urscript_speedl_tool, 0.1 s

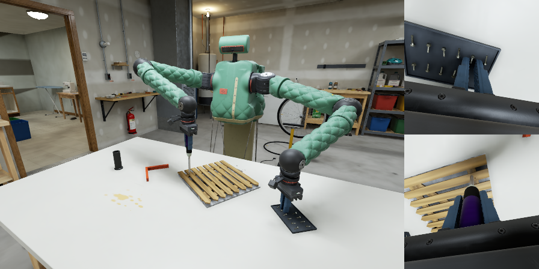R -69 359 923, 0 100 0, -45 0 89, 29. L 328 522 657, 0 100 0, -24 0 97, 10. Base. Camera 539, 0 31 95, 100 0 0

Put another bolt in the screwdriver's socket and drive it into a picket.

speedl(in_tool([0.000, 0.000, 0.000, 0.00, 0.00, 0.00]), a=5) # right
rq_move(210) # right
speedl(in_tool([0.000, 0.000, 0.000, 0.00, 0.00, 0.00]), a=5) # left
rq_move(231) # left
set_base([0.000, 0.000, 0.00])
